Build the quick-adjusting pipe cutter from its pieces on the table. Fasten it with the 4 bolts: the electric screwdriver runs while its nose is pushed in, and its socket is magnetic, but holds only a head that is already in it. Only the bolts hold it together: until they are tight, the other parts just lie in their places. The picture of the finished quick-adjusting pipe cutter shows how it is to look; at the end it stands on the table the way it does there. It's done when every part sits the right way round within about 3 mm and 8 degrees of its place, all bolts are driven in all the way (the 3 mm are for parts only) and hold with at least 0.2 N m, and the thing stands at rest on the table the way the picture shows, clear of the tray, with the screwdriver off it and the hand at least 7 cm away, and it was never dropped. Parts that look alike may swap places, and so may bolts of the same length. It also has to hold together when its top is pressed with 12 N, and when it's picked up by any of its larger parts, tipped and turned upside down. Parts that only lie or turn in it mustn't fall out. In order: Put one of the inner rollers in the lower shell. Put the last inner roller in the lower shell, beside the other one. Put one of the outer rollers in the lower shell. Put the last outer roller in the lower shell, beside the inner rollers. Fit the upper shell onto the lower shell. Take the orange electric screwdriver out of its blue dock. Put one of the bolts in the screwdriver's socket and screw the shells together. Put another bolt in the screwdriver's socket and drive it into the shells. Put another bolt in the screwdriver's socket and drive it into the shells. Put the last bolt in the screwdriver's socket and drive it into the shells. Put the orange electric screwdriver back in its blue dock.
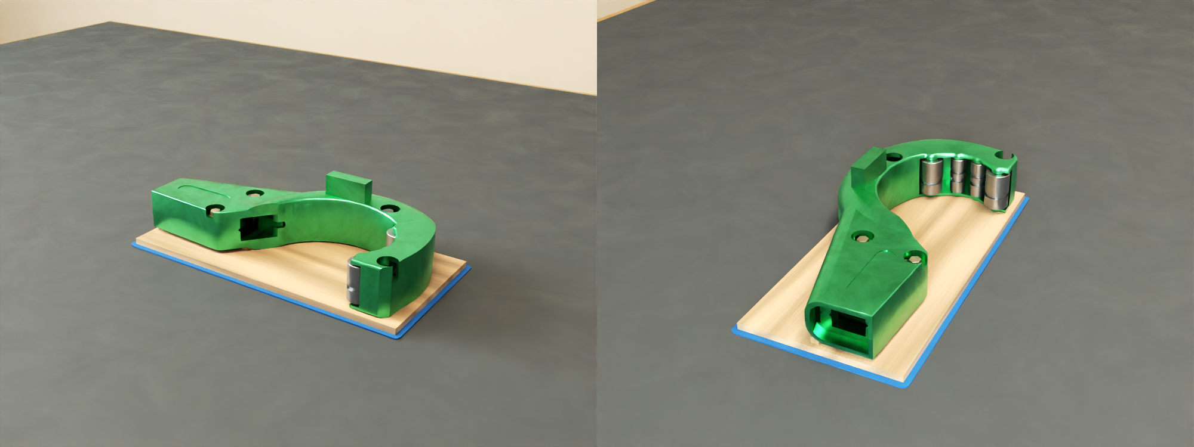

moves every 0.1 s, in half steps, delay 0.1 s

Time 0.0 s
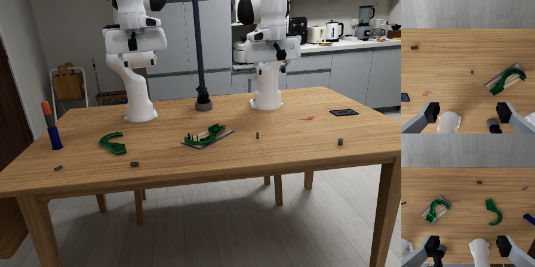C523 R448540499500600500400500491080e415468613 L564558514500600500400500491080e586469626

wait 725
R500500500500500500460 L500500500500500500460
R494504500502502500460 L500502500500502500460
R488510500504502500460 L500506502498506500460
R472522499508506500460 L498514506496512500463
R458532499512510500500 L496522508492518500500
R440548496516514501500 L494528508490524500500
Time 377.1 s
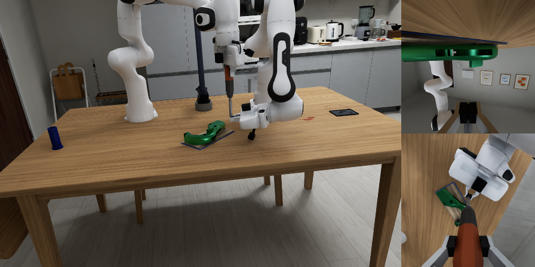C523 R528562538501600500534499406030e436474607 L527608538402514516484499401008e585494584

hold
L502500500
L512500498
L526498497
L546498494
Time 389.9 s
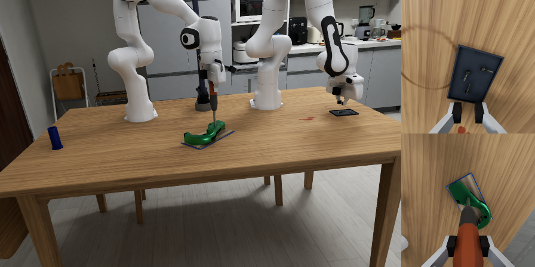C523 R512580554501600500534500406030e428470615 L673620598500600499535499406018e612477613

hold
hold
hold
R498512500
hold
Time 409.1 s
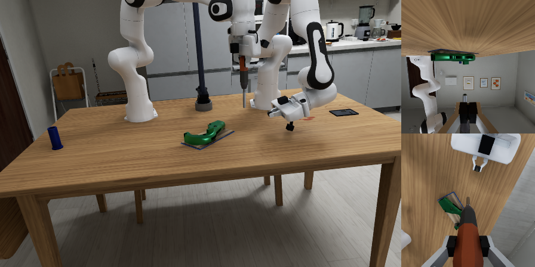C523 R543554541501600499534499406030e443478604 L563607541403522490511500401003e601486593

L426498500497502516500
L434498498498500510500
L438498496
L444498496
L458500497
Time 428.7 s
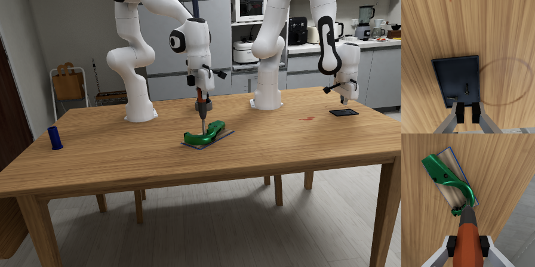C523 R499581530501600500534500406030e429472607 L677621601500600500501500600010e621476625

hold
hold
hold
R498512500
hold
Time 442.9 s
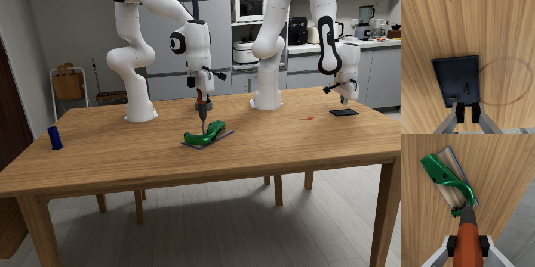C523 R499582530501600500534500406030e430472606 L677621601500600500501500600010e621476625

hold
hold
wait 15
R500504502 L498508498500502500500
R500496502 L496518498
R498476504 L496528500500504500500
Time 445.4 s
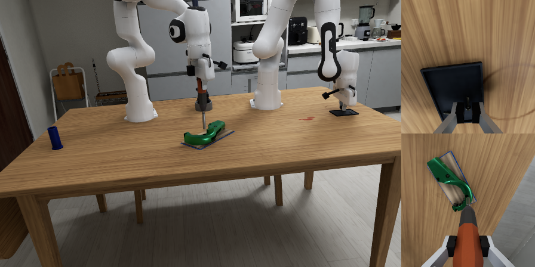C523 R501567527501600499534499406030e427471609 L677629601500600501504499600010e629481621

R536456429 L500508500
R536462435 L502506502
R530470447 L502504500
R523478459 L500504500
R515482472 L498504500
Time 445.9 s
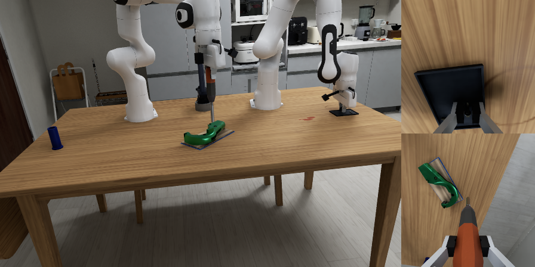C523 R510556511500600500534500406030e434476599 L677631601500600501504499600010e630482620

R511488484
R506494492
hold
L500500500
hold
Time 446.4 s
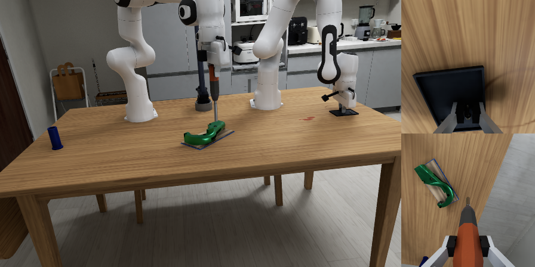C523 R512555508501600499534499406030e435477597 L677631601500600500504499600010e630482620

hold
hold
hold
L500500500500500500490
hold
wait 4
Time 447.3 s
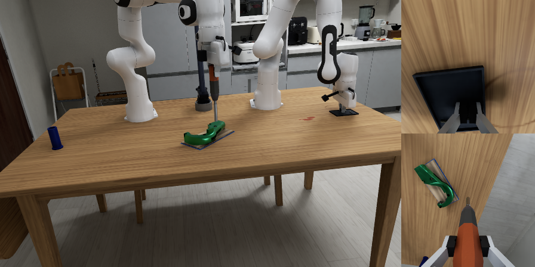C523 R512555508501600499534499406030e435477597 L677631601500600501503499600003e631482620

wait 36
L500494500
L500484498
L500466498
L496446500500498500500
R500496500 L480444489500488498500
L459462471500474498500
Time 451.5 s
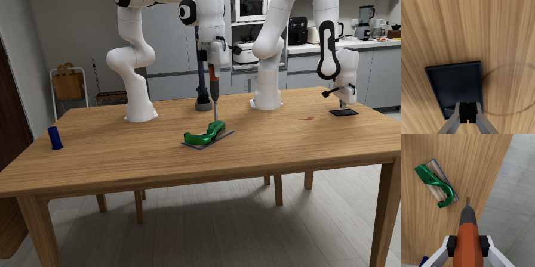C523 R512555508501600499534499406030e435477597 L676623601501600500502500600003e621476625

L443482458502466496500
R500498500 L439490456502464496500
L437494456500464496500
L435498460500462496500
L433500460502462496500
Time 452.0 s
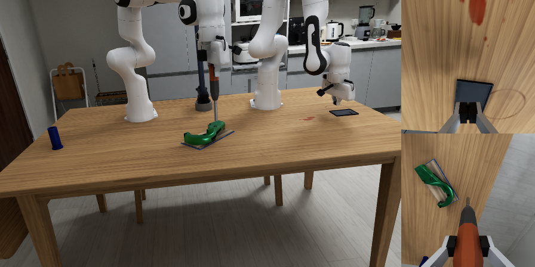C523 R512555508500600499534499406030e435477597 L661619590504600502469500595003e611473623

L437500458502464496500
L437498456502464496500
L437496454502462496500
L437494454502462496500
L437494456502464496500
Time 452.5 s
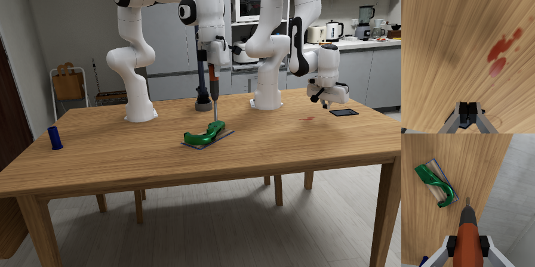C523 R512555508501600499534499406030e435477597 L644618579507600506438500578003e604472621

L433494458504464498500
L431494458504462498500
L431494458506462496500
L433494458506464496500
L435494456508464496500
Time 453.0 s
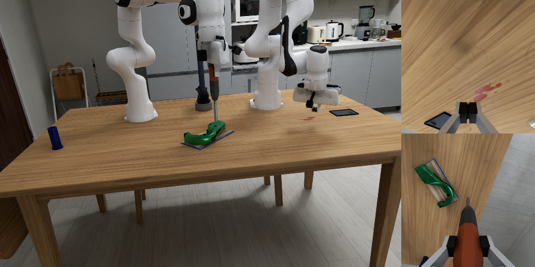C523 R512555508501600499534499406030e435477597 L626617567508599513414500551003e597471619

L438494452508464496500
L438494450510464498500
L434496452512466498500
L431498454514466498500e465514465
L431496454514466496500
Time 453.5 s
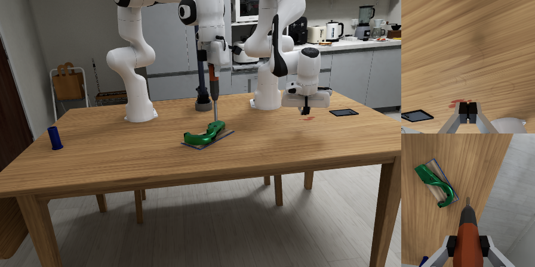C523 R512555508501600499534499406030e435477597 L608616555504597525402499519003e590474611

L431492454516466499500
L427492454520468501500
L425494454522470503500
L423494453524470503500
L426494452524472505500
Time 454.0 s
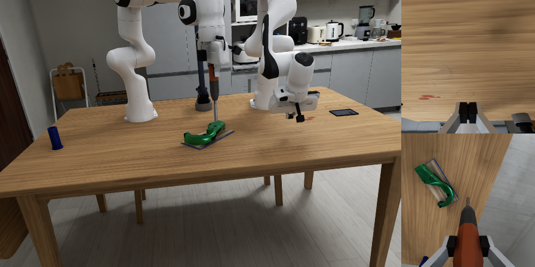C523 R512555508501600499534499406030e435477597 L589614543495591541401500488003e582480601

L430496450526474507500
L432498450528476509500
L432496452530476511500
L429494454530476513500
L431492454530478515500
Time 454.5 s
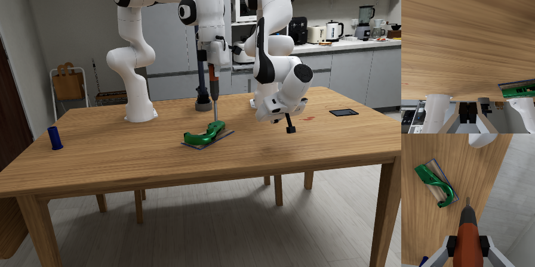C523 R512555508501600499534499406030e435477597 L569612530478577559406500465003e578493586

L433494454530478515500
L435496454529476517500
L436496452529476517500
L436496452527476519500
L432494450525476521500
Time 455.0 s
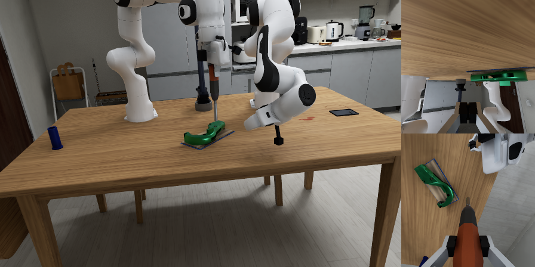C523 R512555508501600499534499406030e435477597 L550610518456556571415501447003e579510573

L432494448525476521500
L434494450525476523500
L434496452523476523500
L435496454521476523500
L437494458519478523500
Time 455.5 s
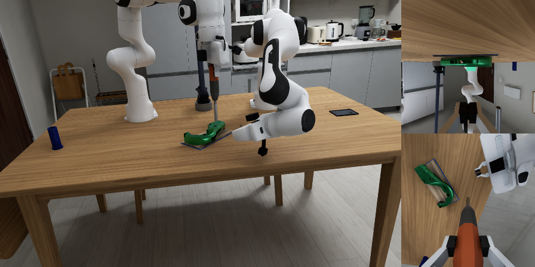C523 R512555508501600499534499406030e435477597 L531608505434530569428500431003e582531565

L439496476515480519500
L440500498510486512500
L443500516504492506500
L451502526
L463502527500498500500
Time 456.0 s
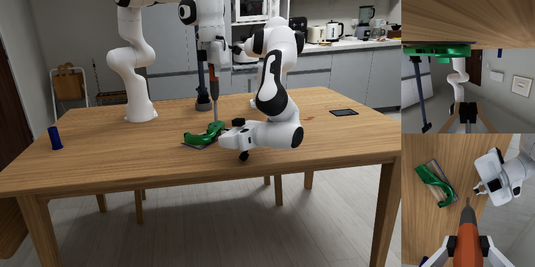C523 R512555508501600499534499406030e435477597 L515607503424514563436500423003e580534565

L477502521
L492500512
L498500504
hold
hold
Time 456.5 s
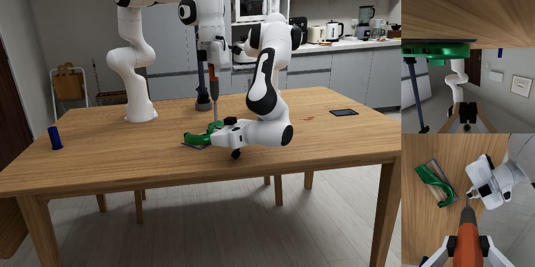C523 R511555508501600499534499406030e435477597 L510608507423514563437500423003e579531566

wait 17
R500502500
R500508500
R500512498
R500514498
R500512498
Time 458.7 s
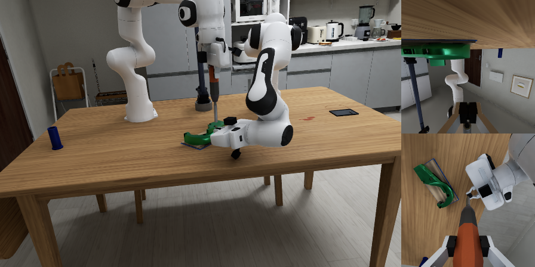C523 R512557507501600499534499406030e436478597 L510608507423514563437500423003e579531566

R498510500
R498506500
R500504500
R500502500
R500502498
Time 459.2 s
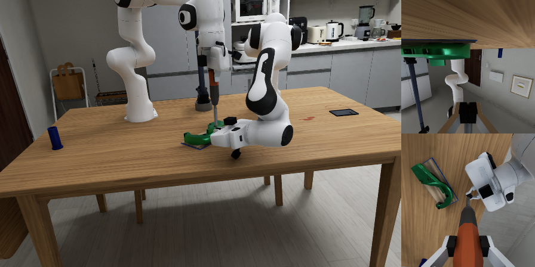C523 R511559507501600499534499406030e436478596 L510608507423514563437500423003e579531566

hold
R502500500
L500498500
R502500504
hold
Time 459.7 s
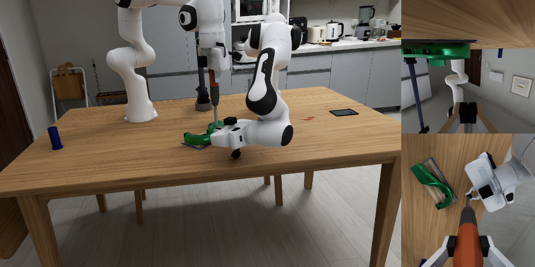C523 R512560507500600499534499406030e436478596 L510608507423514563437500423003e579531566

R496502504
R494502502
R494502498
R498502494502500500500
R500502494
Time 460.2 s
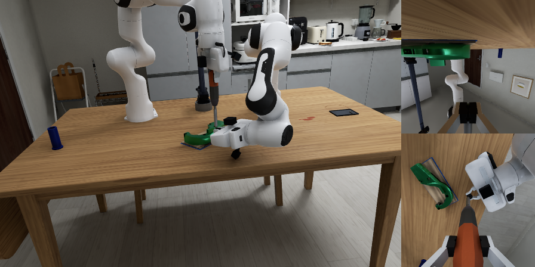C523 R511560507501600499534499406030e436478596 L510608507423514563437500423003e579531566

hold
R502502500
R504504500
hold
R502506500
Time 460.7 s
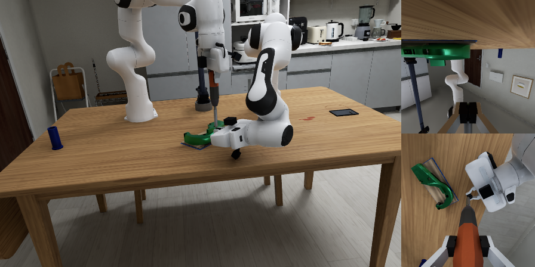C523 R511560507501600500534500406030e436478596 L510608507423514563437500423003e579531566

R500506500
R500508500
R502508502
R502510502
R500510500
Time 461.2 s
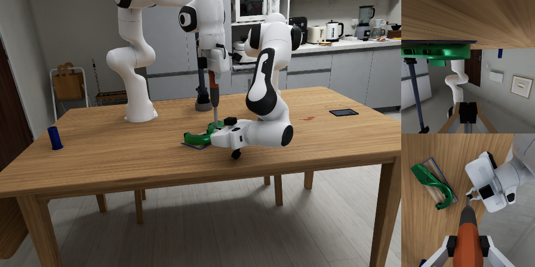C523 R511561507501600500534500406030e436478596 L510608507423514563437500423003e579531566

hold
R500508500
hold
hold
R500502502
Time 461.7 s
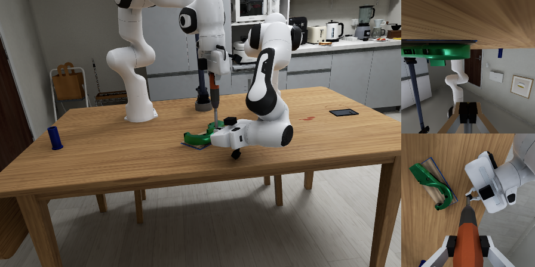C523 R512562507501600500534500406030e436479595 L510608507423514563437500423003e579531566

R498496502
R498494502
hold
hold
hold
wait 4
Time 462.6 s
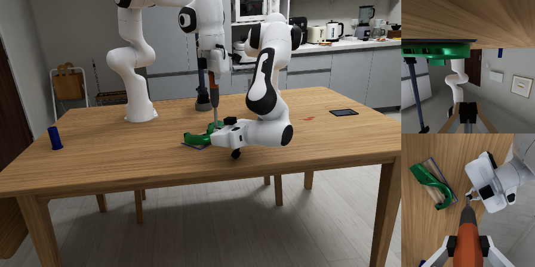C523 R511561507501600499534499406030e436478596 L510608507423514563437500423003e579530566

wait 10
L500500500500500500515
L500500500500500500513
hold
hold
hold
L506500496
L514500488
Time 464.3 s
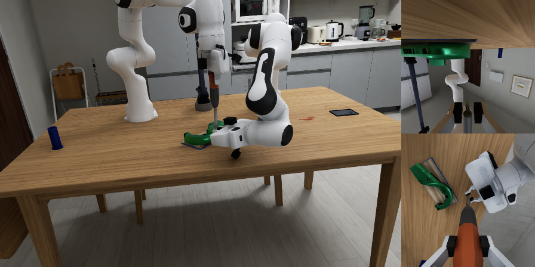C523 R511561507501600500534500406030e436478596 L511608507423514563437500423016e579531566

L529502475
L545502465
L569502472496502498500e518524495
L588502487494506494500
R494498504 L600502507492508490500
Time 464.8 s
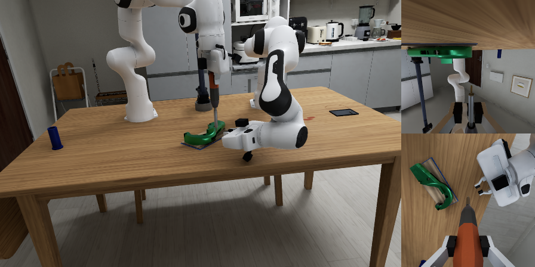C523 R511561507501600500534499406030e436478596 L525608501425517564435500424016e583535564

R488500512 L605502523490510488500
R473500523 L601500533488512488500
R459500535 L599502535486512488500
R442498548 L599502535486512488500
R430500560 L597500535486514486500
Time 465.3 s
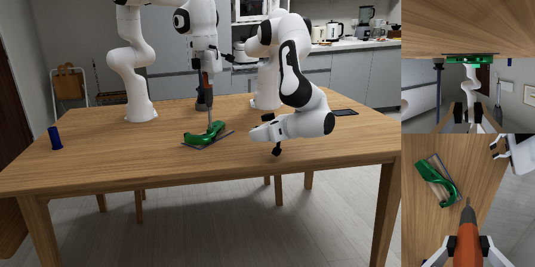C523 R502562515501600499534499406030e430473603 L552609508434532568428499430016e589522567

R424500566 L597502535486514486500
R426502566 L597504535486514488500
R430502558 L599504535486512488500
R436504548 L599502533486512486500e503462518
R449508538 L601504535484514485500
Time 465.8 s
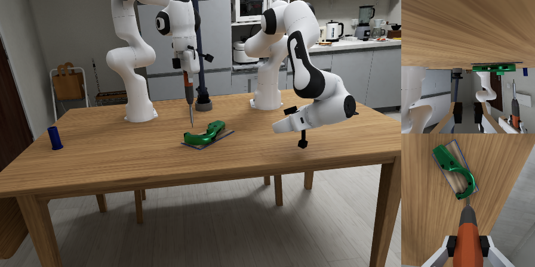C523 R484563531501600499534499406030e417467620 L579610517445548569421499438016e593511572

R465514531 L601506537484514487500
R479522521 L603508539484514487500
R488528510 L603508539482514487500
R494526504 L601504537480514487500
R500518500 L601500535480514487500
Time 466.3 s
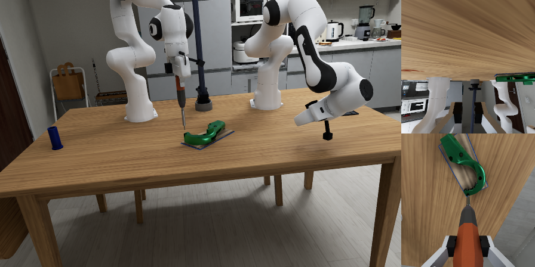C523 R478569535501600500534499406030e415467623 L606612528459563566414499448016e596502578

R502510500 L597498535480516487500
L597500537480516487500
L597500537478516487500
R500496500 L599500537478514489500
L595500541476516489500
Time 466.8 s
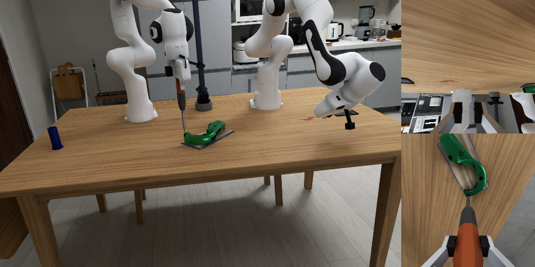C523 R478571535501600500534499406030e415467623 L633612537474578557408499460016e600493586

L592500549476516489500
L588502555476516489500
L586504561474516491500
L580506567474516491500e511468544
L574506572474516491500
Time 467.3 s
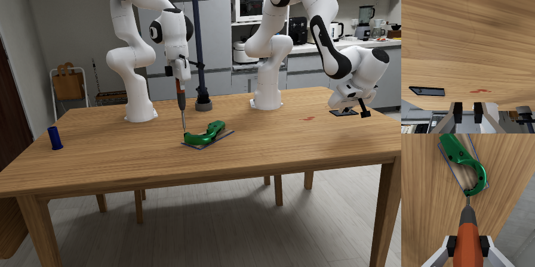C523 R478571536501600500534499406030e415467623 L656612552488590541403499475016e604484597

L565504578474516493500
L563500582474516493500
L557500586474516495500
L549502590474516495500
L547504594476514497500
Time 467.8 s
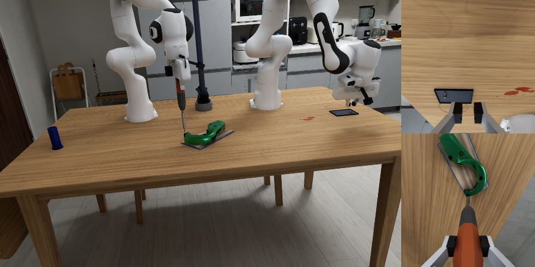C523 R478571536501600500534499406030e415467623 L673613574497598520400499490016e610477611

L547504592476514497500
L543510583478512497500
L536516571480512499500
L524526553486508500500
L515534535492504500500
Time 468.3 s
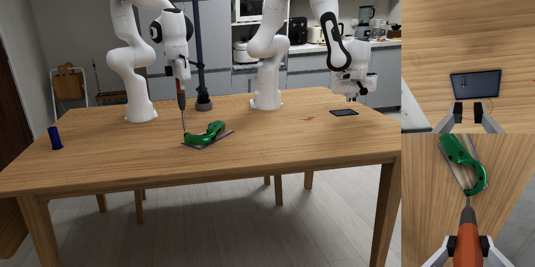C523 R478571536501600500534499406030e415467623 L683616594499600501400499502016e617476619

L505532516
L502522506
hold
L500504500500500500500
hold
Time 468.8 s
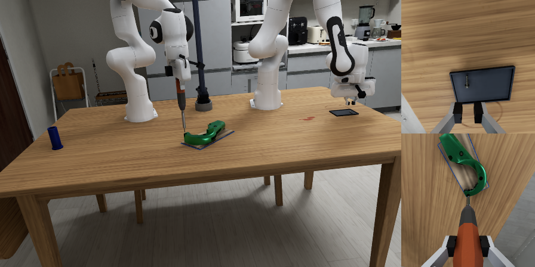C523 R478571536501600500534499406030e415467623 L684621597499600500400499503016e621479616

hold
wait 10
R500500500
R502504500
R504506500
R502508500
